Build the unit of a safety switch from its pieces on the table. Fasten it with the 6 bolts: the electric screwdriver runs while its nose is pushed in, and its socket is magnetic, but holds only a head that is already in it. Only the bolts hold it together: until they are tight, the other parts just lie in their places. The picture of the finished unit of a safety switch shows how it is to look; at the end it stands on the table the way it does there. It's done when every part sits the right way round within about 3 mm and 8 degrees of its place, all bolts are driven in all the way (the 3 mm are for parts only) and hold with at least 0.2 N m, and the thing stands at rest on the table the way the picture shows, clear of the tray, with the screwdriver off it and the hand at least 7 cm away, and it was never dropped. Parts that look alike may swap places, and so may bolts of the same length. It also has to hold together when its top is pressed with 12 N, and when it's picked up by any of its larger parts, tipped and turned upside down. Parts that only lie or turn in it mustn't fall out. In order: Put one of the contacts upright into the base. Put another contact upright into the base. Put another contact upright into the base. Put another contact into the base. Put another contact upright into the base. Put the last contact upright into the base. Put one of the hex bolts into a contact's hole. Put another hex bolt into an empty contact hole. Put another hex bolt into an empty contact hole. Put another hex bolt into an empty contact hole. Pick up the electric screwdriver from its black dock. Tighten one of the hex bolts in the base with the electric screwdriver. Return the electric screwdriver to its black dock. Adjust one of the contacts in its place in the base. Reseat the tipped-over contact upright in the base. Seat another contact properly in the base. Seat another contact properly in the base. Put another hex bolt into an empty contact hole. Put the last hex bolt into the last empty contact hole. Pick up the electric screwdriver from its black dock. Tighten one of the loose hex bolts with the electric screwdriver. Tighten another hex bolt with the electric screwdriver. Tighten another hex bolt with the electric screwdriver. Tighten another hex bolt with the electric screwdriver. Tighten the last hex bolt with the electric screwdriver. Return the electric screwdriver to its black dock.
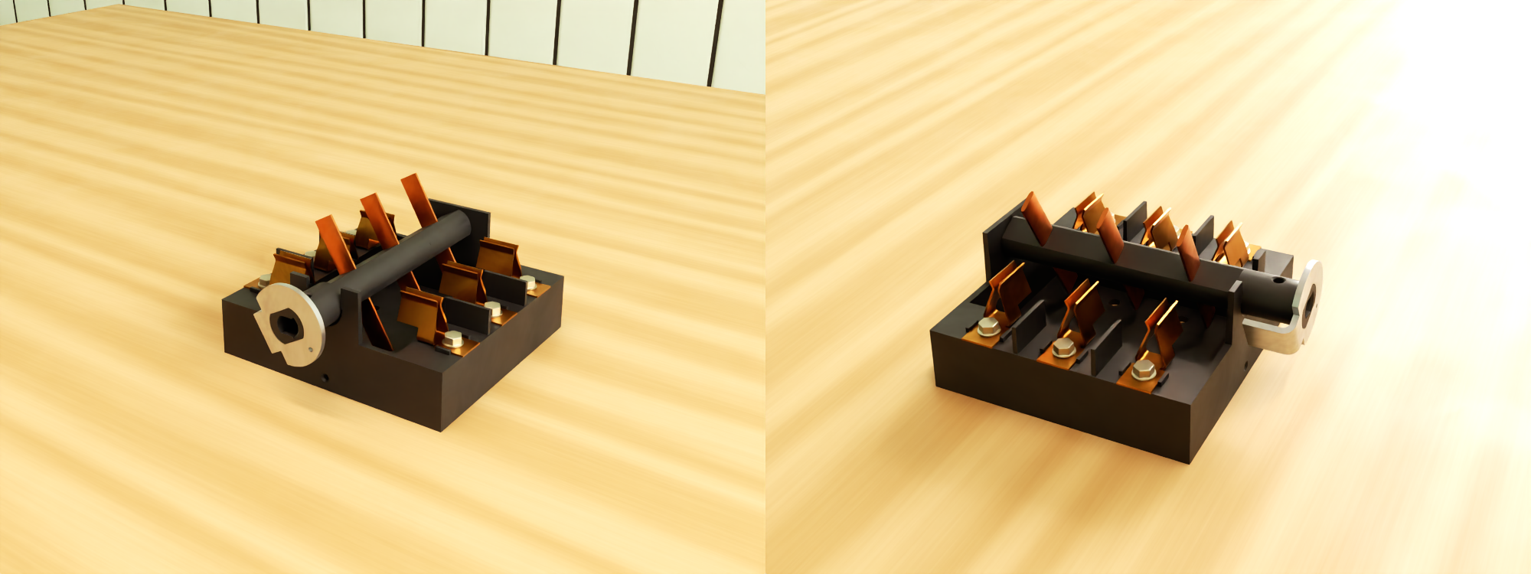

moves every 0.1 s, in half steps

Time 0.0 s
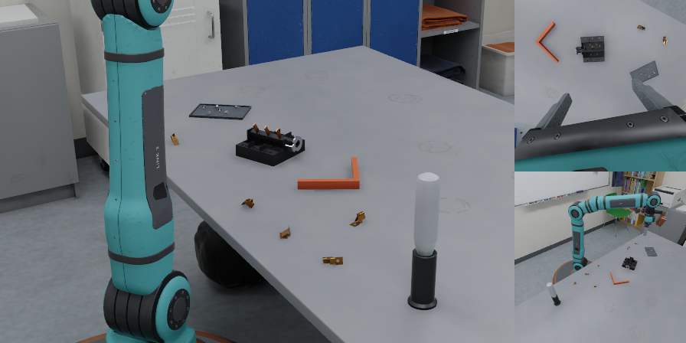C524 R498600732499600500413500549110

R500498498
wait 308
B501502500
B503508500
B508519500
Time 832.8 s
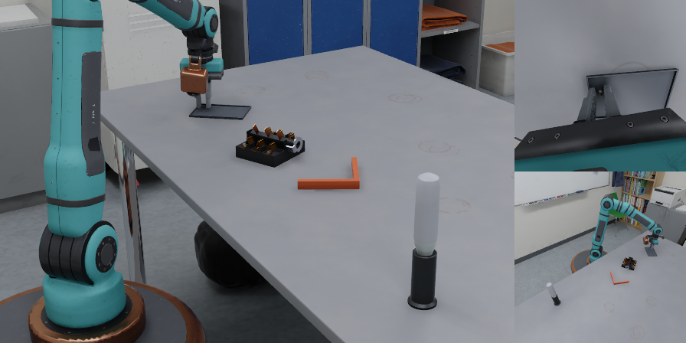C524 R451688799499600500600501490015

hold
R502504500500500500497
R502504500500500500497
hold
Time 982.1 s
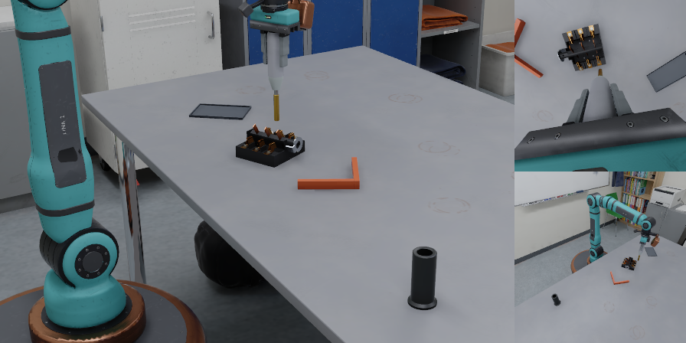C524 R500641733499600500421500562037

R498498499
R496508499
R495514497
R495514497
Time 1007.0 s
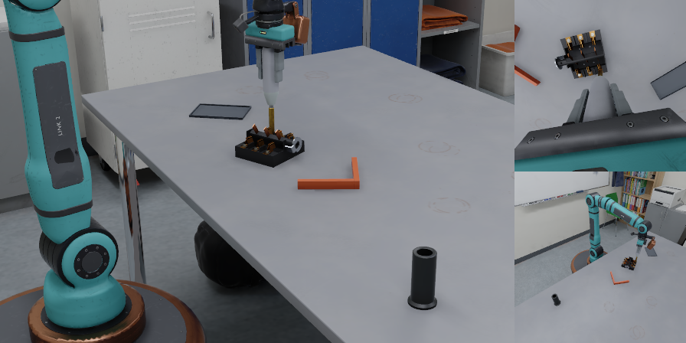C524 R497649730499600500421499562037

hold
hold
hold
hold
R503512495503500503500
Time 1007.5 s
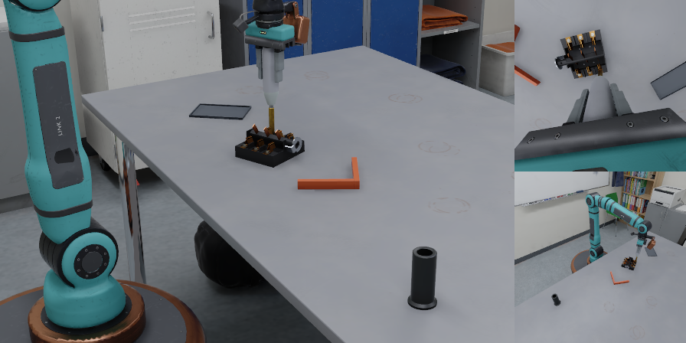C524 R497649730499600500421499562037

R508508492508500508500
R513508486512500514500
R519508483514500517500
R520508481515500519500
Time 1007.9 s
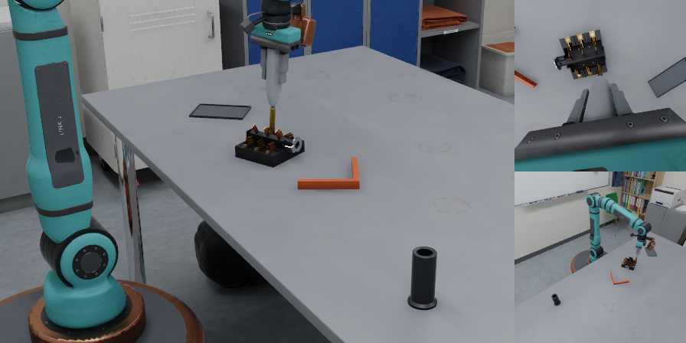C524 R498649728494600505422492562037

R522510480517500520500
R522512480517500520500
R522512480517500520500
R524512480517500520500
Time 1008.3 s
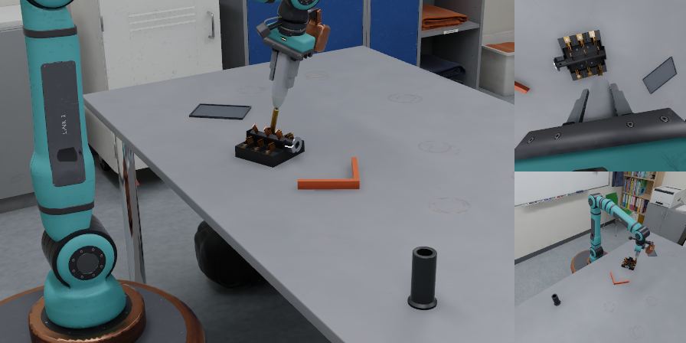C524 R503650724480597516424474560037

R525512477517502520500
R525512477515502519500
R523510478514500517500
R519504483509500510500
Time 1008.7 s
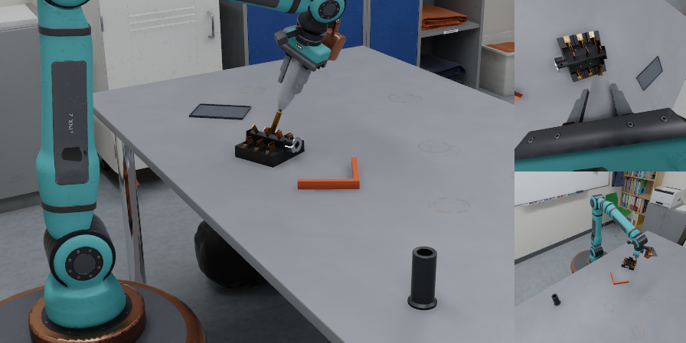C524 R508651721467591526429458557037

R512498489505500505500
R505492495
R500490498500500498500
R498484500500500498500
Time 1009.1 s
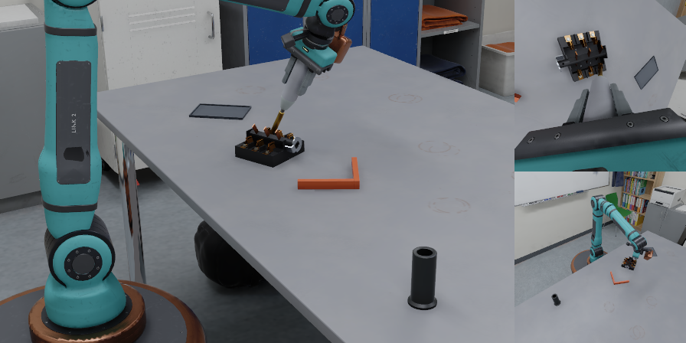C524 R509651720464589528431454555037

R496480501497500497500
R493478504497500495500
R487478505494500493500
R482472511490500486500
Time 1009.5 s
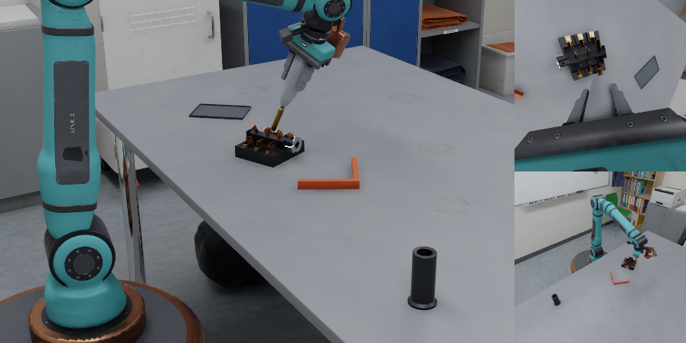C524 R509649720466590526429457556037

R477464516485500479500
R477462524476500469500
R480468528471500464500
R490480527473500463500
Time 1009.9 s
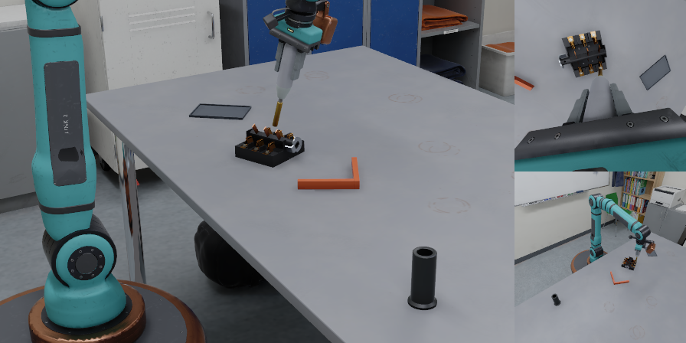C524 R505644724481597514424476561037

R500492525475500467500
R504500517482500476500
R505504511487500482500
hold
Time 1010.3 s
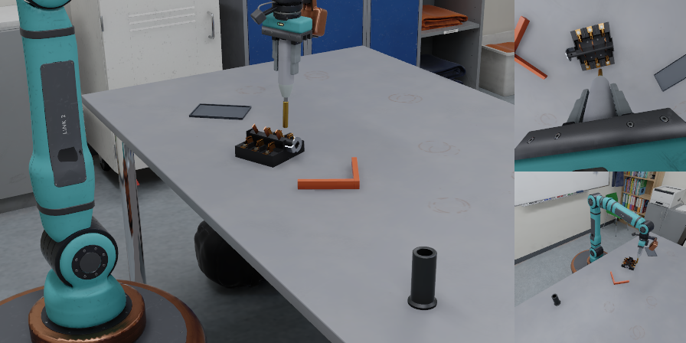C524 R506644727497600501422497562037

R500498502
R498496500500500498500
hold
hold
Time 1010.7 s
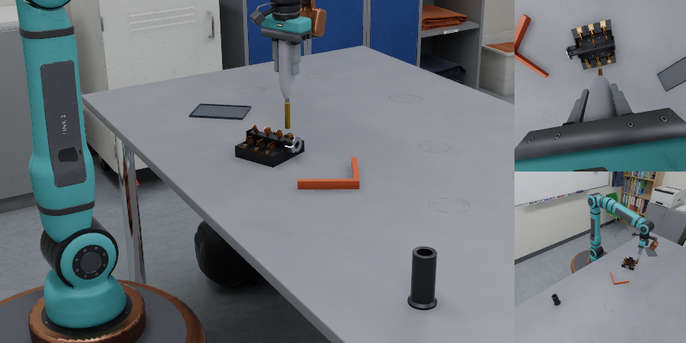C524 R506645728499600501422499562037

R498494499
hold
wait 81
R495496497
R490498494
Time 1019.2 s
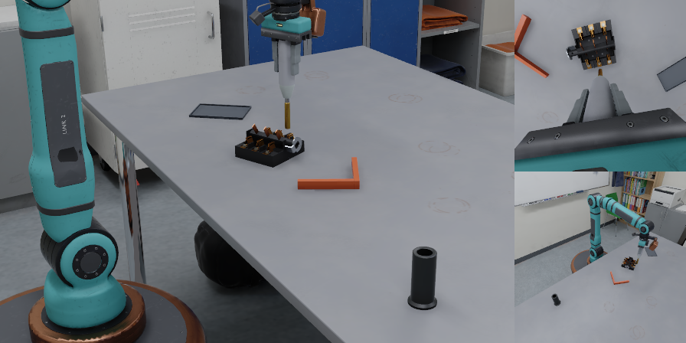C524 R506645727499600501422499562037

R485498487
R481500482
R484498483
R486498487
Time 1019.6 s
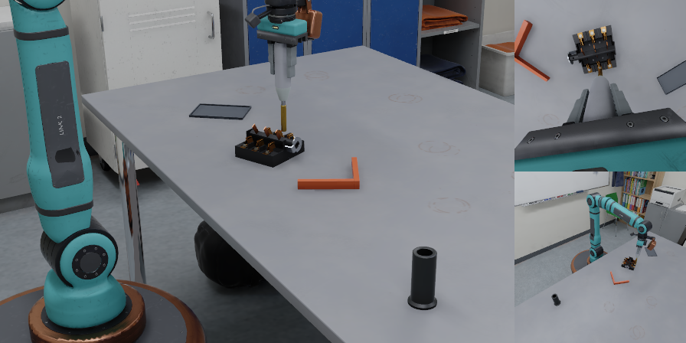C524 R503645725499600501422499562037

R492500494
R495502497
R498502499
R498502499
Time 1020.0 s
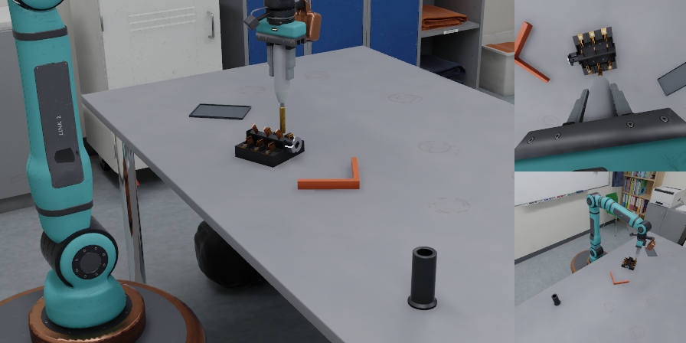C524 R503646724499600500422499562037

R498500500
R500500500
R500500502
R502500501
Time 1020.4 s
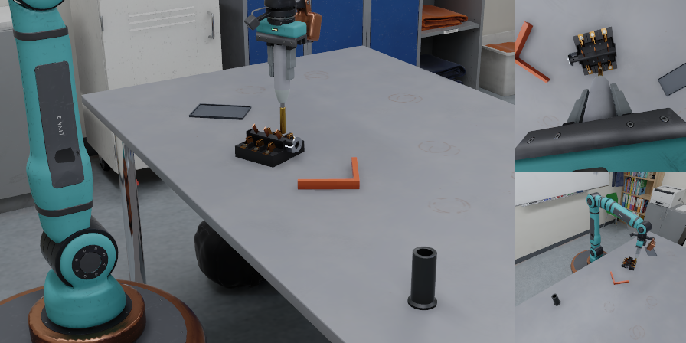C524 R503646725499600500422499562037

R503500503
R503498503
R503498503
R502498501
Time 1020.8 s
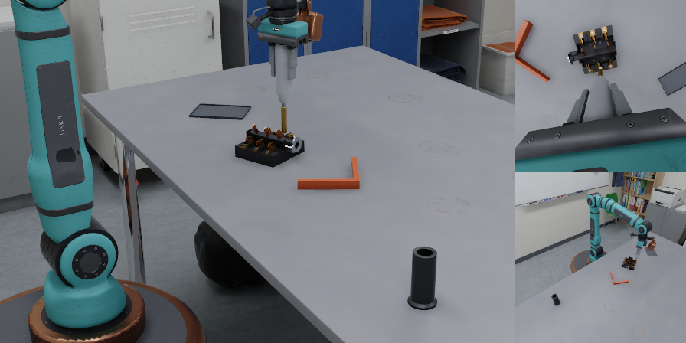C524 R504646725499600500422499562037

R502500500
R502500500
R500498500
hold
